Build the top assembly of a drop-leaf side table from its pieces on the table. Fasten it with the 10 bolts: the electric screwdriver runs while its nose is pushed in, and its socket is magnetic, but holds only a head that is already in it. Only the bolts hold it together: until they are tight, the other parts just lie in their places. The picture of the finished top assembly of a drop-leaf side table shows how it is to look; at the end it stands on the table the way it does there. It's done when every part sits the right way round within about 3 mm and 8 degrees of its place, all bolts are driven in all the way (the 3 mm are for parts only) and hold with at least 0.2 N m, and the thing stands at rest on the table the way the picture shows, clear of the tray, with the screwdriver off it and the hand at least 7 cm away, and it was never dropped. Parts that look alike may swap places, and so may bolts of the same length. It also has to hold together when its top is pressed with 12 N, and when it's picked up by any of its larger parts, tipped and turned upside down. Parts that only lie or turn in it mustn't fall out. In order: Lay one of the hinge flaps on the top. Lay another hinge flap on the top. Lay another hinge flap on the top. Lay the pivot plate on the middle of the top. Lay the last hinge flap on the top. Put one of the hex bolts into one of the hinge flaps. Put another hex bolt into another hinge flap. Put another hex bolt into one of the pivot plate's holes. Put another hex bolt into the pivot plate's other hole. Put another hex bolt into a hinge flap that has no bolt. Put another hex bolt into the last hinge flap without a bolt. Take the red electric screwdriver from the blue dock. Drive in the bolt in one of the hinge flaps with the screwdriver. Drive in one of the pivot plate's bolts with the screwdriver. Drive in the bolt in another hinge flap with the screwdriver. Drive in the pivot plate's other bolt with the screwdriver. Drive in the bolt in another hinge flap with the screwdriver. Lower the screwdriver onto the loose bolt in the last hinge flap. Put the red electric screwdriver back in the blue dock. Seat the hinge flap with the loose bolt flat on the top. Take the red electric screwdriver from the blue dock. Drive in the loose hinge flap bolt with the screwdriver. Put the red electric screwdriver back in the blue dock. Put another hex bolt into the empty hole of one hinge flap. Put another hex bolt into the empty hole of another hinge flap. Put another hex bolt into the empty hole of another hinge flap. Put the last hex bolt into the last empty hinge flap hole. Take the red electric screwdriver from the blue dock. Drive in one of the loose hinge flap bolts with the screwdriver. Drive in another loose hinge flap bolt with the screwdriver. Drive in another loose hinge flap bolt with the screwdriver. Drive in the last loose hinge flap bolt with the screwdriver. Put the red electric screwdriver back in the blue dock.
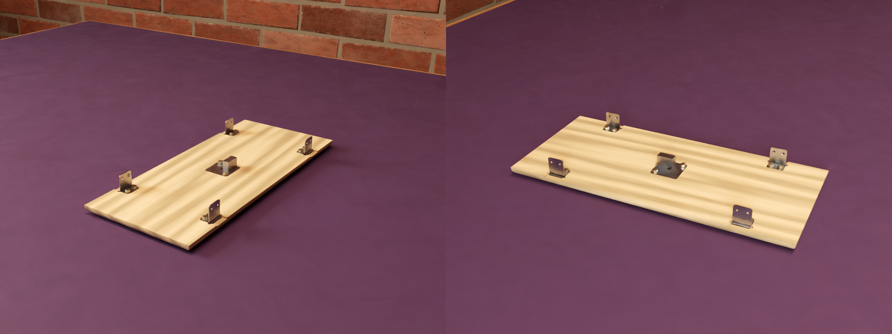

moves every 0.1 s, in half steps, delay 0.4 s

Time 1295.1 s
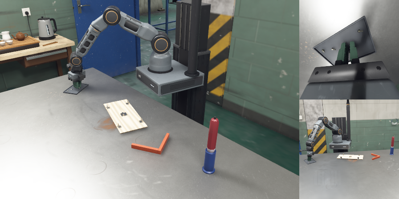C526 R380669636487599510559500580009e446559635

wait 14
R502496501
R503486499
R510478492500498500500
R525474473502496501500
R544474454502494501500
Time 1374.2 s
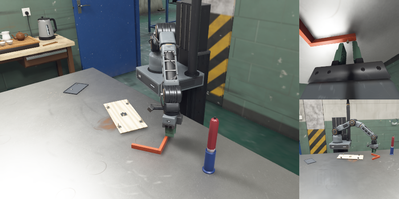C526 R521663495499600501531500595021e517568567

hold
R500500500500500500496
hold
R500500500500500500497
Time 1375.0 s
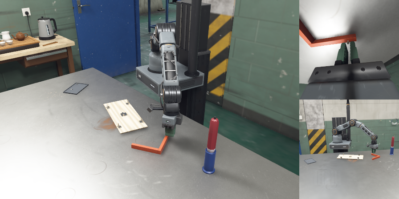C526 R520663495499600501531500595006e517568567

R500500500500500500506
hold
hold
hold
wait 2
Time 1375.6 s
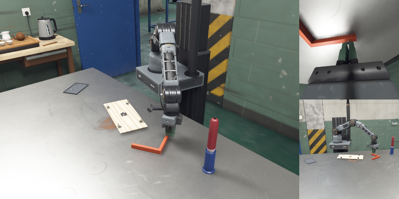C526 R520664495499600501531500595005e517568567

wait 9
R499498502
R499488502
R493480508500506500500
R476480528500524500500
R457484549500544500500
R443488564500556500500
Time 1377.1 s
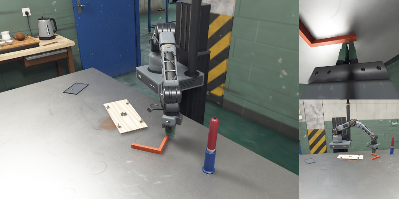C526 R520663495499600501531500595005e517568567

R435492573500564500500
R432496578501566498500
R433498581501568498500
R436500580502568501500
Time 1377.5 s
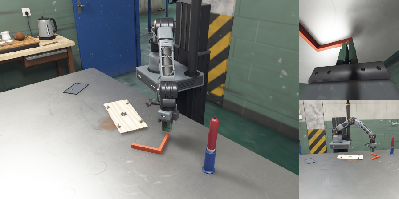C526 R514659502500600500552500585005e513558572

R436500580502566501500
R432500578502566501500
R433498577500566500500
R436498576500566500500
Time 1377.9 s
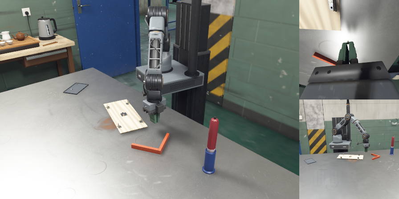C526 R500659519501600500587500550005e506548580

R438498577502566501500
R439498575502566501500
R436498576502566501500
R436502576500566500500
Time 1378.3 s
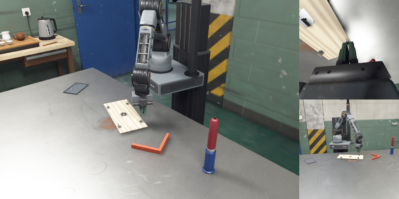C526 R487658534500600500600500508005e500543586

R436504576500566500500
R442502570502562501500
R449500563502554501500
R463500543502538501500
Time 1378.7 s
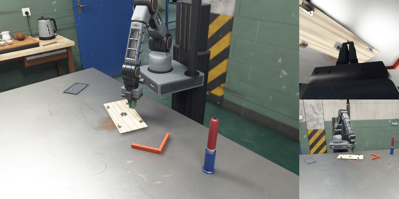C526 R472658553500600500589500454005e491537596

R478500522500522500500
R490500508
R498500503500502500500
hold
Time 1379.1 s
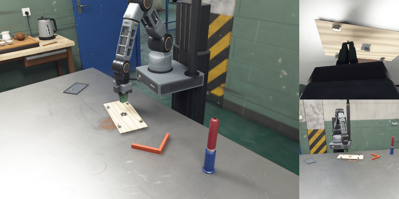C526 R460658568501600500561500421005e486536602

hold
hold
hold
hold
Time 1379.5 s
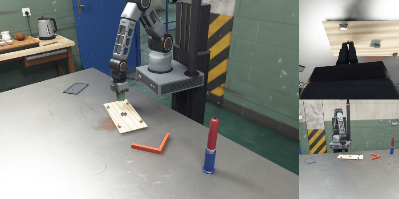C526 R459658570501600500556500417005e485536603

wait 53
R502500504
R508500510
R517500515
R519506516
R515518514
R508524507
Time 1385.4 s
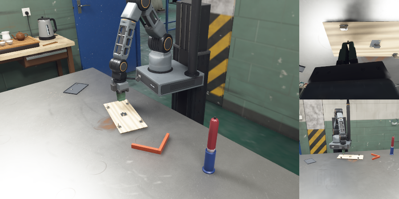C526 R459659571501600500556500417005e485535603

R503524502
R500518500
R500512500
R500506500
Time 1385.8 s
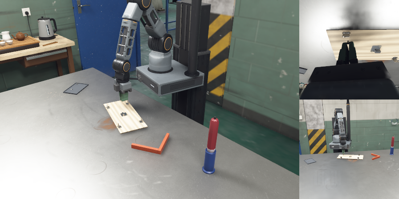C526 R462662573501600500556500417005e485536603

hold
R499502502
hold
R500500500
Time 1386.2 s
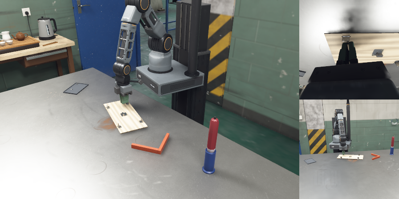C526 R463665573501600500556500417005e484538601

hold
hold
hold
hold
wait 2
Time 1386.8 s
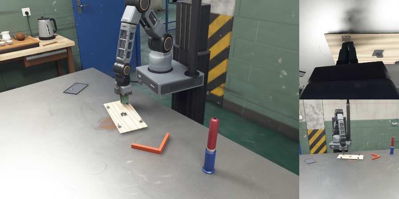C526 R463665573501600500556500417005e484538601

hold
R500502500
hold
R501502498
R501504498
hold
R500504500
R500506500
R500506500
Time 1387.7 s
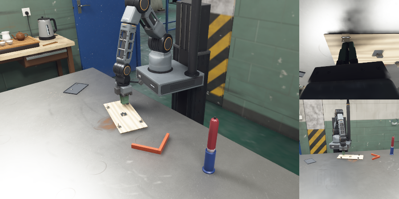C526 R463665573501600500556500417005e484538600

R499506502
R499506502
R500506500
R500506500
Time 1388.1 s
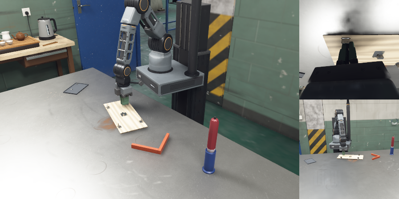C526 R463667573501600500556500417005e483539599

R498506499
R498506499
R500500500
hold
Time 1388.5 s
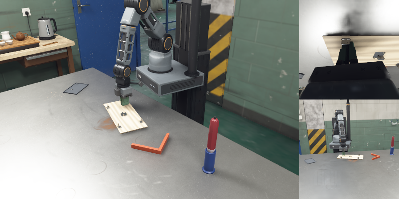C526 R463667573501600500556500417005e483539599

hold
hold
hold
hold
hold
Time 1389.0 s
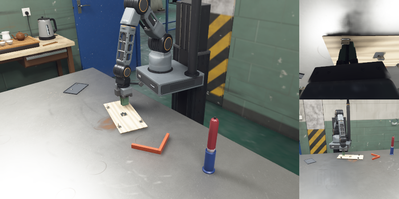C526 R463667573501600500556500417005e483539599

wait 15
R498498499500500500515
R498498499500500500505
hold
hold
hold
hold
hold
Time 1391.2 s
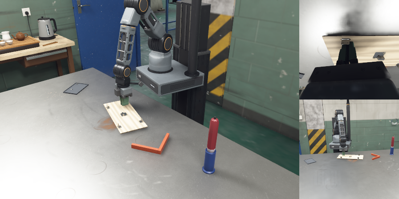C526 R463667573501600500556500417005e483539599

R502492501
R502480501
R502472501
R502470501
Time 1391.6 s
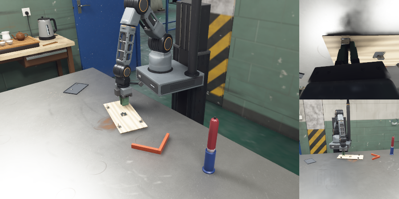C526 R462667573501600500556500417010e483539599

R502478501
hold
hold
hold
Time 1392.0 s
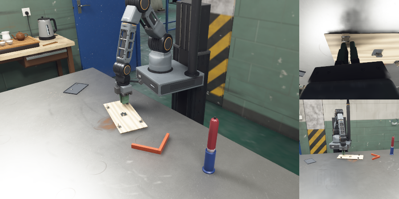C526 R463663573500600500556500417010e485537601

hold
hold
hold
hold
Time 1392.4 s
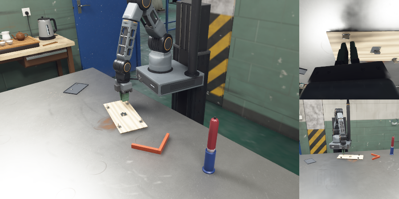C526 R463661573501600500556500417010e486535603

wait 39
R500498500
R502492501
R497484505500504500500
R483478513500520500500
R466476522501538498500
R456486527502554497500
R448498532502562497500
R445502537502566497500
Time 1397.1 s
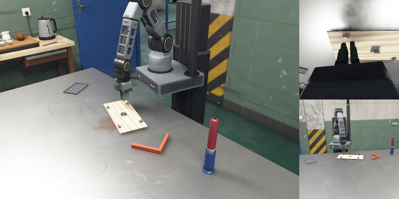C526 R462658574501600500553500415010e487533606

R443502541500568496500
R443502541499566497500
R441504537499566497500
R442504535499566497500
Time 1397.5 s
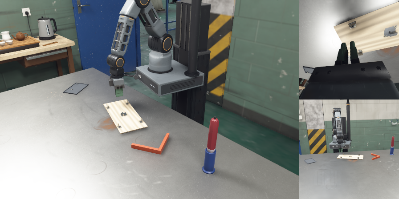C526 R453656580503600501515500401010e482534610

R443506533499566497500
R446504535499566497500
R447502538498566496500
R442504538497566498500
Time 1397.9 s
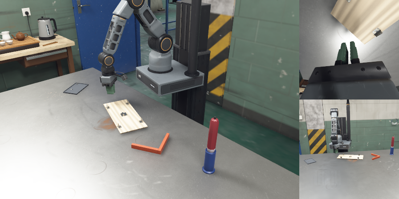C526 R440657588506600498465500406010e474536615

R441508537497566498500
R442508538498566499500
R441506540498566499500
R441506540496566500500
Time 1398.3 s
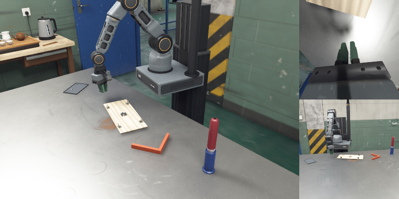C526 R430657595506600494428501430010e470538618

R442506538496566500500
R442504538497566501500
R442504538496566502500
R442504538496566502500
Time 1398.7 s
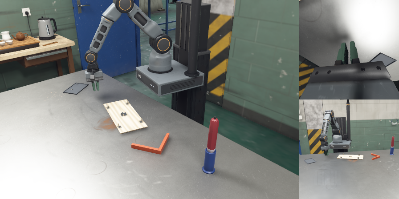C526 R416659604503599489402501479010e462542625

R443504536496566502500
R443502536498566503500
R442502538498566503500
R441502540498566503500
